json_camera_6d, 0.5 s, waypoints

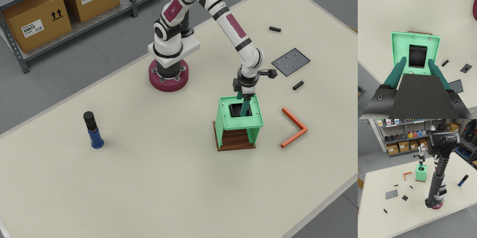R 217 -50 1410, -1 54 84, -10 -84 54, 60. Camera 2135, 0 -54 -84
{"arm": {"position": [0.217, -0.050, 1.410], "rotation": [-0.995, 0.076, -0.060, -0.096, -0.835, 0.541], "gripper": 0.060}}

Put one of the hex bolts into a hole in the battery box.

{"arm": {"position": [0.227, -0.066, 1.414], "rotation": [-0.971, 0.197, -0.138, -0.240, -0.815, 0.527], "gripper": 0.018}}
